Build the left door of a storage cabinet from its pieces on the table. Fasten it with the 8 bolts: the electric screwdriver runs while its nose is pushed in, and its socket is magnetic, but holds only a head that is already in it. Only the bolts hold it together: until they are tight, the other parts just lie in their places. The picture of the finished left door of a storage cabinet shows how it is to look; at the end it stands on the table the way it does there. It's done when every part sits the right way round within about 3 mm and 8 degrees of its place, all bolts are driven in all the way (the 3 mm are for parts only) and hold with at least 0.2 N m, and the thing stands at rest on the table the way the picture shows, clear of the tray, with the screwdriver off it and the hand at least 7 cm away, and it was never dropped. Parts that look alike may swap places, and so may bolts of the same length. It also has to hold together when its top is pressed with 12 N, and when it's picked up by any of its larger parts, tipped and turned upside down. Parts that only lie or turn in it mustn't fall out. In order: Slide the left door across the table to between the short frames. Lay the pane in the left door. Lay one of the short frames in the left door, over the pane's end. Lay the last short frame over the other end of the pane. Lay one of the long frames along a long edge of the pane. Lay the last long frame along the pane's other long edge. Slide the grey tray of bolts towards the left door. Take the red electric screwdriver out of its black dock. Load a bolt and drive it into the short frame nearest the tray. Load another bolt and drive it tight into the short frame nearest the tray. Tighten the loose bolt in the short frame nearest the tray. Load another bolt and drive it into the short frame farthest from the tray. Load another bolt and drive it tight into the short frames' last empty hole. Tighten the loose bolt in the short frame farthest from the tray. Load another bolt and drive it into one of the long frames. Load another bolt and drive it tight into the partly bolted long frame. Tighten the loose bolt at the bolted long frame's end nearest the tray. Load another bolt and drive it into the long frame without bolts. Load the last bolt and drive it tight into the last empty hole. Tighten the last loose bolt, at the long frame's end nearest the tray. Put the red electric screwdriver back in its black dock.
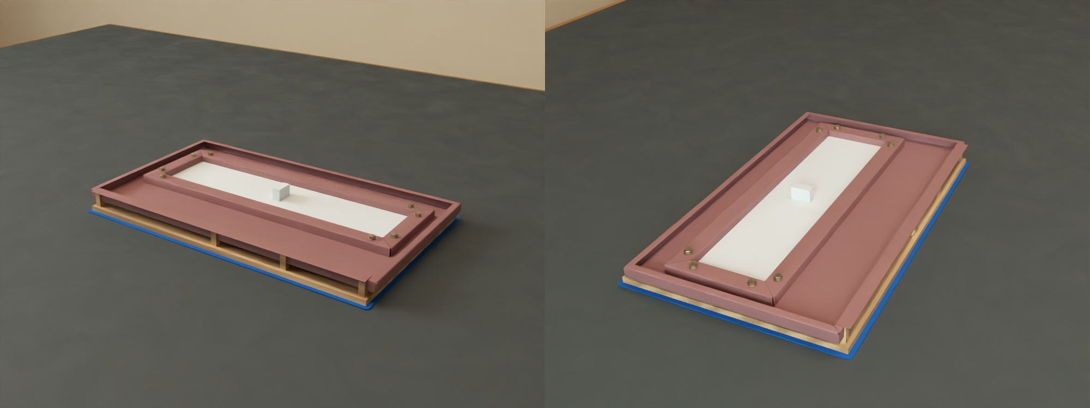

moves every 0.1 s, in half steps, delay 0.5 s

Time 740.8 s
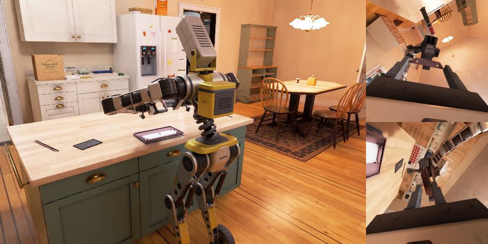C517 R467593664421500439539424449027e582585687 L467592663580501560455435561089e408573562

Le531548493
Le536550497
Le539550500
Le545552503
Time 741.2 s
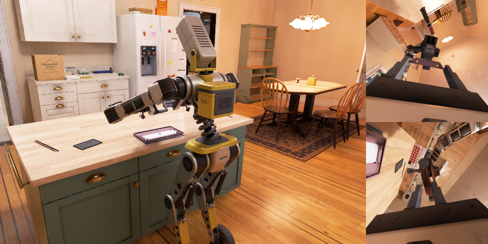C517 R467593665421500439539424449027e582585687 L467592663580501560455435561089e412583560

Le550552507
Le555550510
R502500500 Le558548515
R516502510504500499500 L497500497e539530510
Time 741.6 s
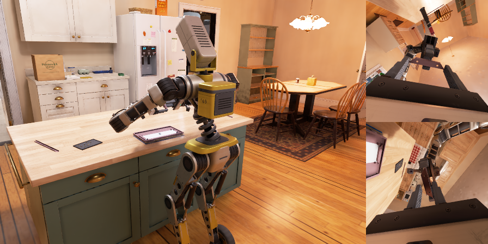C517 R467592665421500439540424449027e582585687 L467592663580501560454435561089e419593558

R533502523509500498500 L493500494
R548508531521498497500 L490504491497500503500
R556516533536496495500 L486510490490500506500
R559524534548494492500 L490522499481498510500
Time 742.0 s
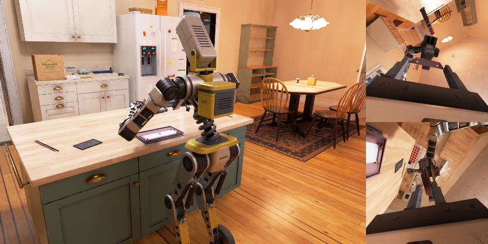C517 R467593664421500439540424449027e582585687 L467592663580501560454435561089e430605560

R562528531556492490500 L499534510471498515500
R565530529561488489500 L512544519462496521500
R567528530561484489500 L520552526454494525500e470468536
R566526531559480488500 L522556528450492526500
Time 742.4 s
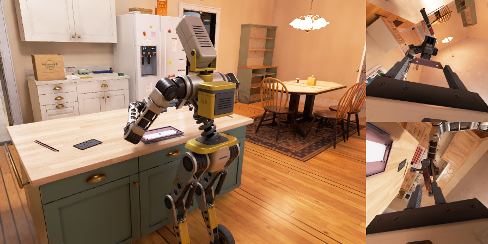C517 R474594669421506439539428443027e587581688 L466592662580502561455436562089e434608560

R566526531555476485500 L522554528451490529500
R566528533554472483500 L520554528453488529500
R566528533554470483500 L520552528453484529500
R566526533552468482500 L520552528455482530500
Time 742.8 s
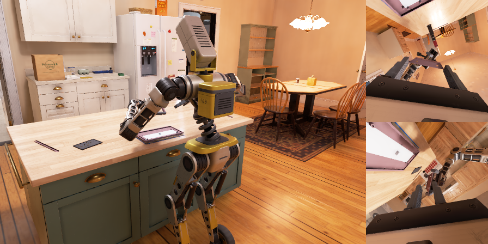C517 R488599676426536443539454420027e597570688 L466599664577523559460445574089e428603561

R568524534549466479500 L518552527455482532500
R570522534545464477500 L518550527457480532500
R570522534543462476500 L518548525460478533500
R570522534540460473500 L519546523462478536500
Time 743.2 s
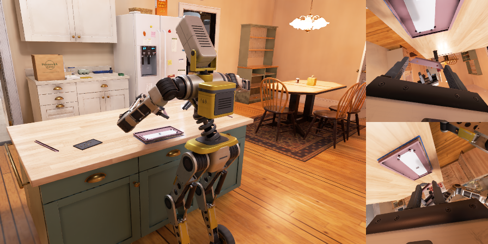C517 R502605683441566454551486415027e603562687 L470612670564559549464467587089e424596574

R570520534539460471500 L516544525462478536500
R564518531534462472500 L515542522467480533500
R555514527527466474500 L515536520474482530500
R540510521518474480500 L511526515481486524500
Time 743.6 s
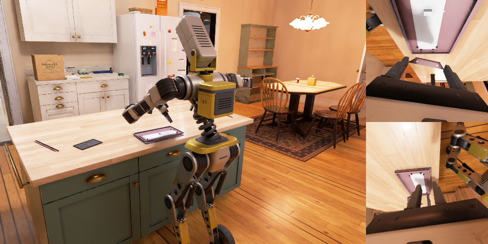C517 R518611690463588471571507430027e607558686 L475623677541586531456488589089e428590593

R526506513510484486500 L508514508490492516500
R511502505 L503508503496496507500
R502500500502498499500
hold
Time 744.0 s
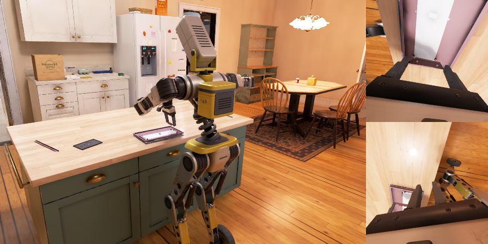C517 R533615698489599491590507457027e609556685 L478633682513599510444500583089e442583611

hold
hold
hold
R502500500 L502500500 B500500496
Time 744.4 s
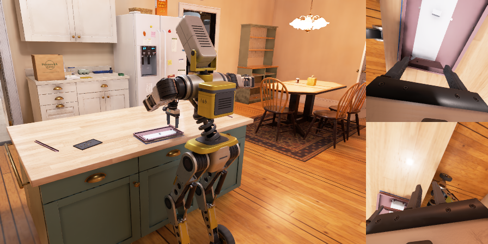C517 R539617701500600500595500470027e609556685 L480637684500600500438499578089e452580618

R511500499500502500500 L509500504500502500500 B500500485
R525500498500506500500 L522500510500506500500 B500500473
R534500496500508500500 L530498512500508500500 B500500471
B500500482
R489500501500498500500 L490500498500498500500
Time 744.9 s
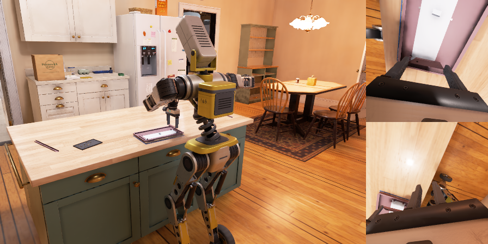C517 R539617701500600500595500470027e609556685 L480637684500600501438499578089e452580618

R469500507500494500500 L471502493500492500500
R472500505500494500500 L473502491
R485500502 L487500495500496500500
R496500501500498500500 L497498497
